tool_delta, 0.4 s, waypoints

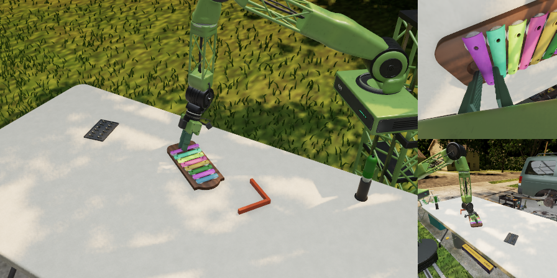R -103 1100 1431, -30 89 -34, 45 -18 -87, 22. Base. Camera 1123, 1 59 81, 100 -1 0

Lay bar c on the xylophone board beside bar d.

R501499501501500499494 B500500500
